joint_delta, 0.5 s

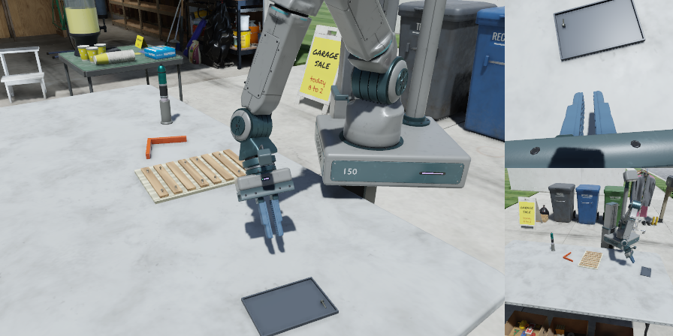R joints 37 38 -19 129 85 44 32, 398 -252 68, 50 24 -84, 33 -94 -7, 11. Torso joints 509. Base. Camera 1093 -254 556, -89 -5 -44, -6 100 0

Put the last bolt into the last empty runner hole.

R461547590478678560424500 B500500500
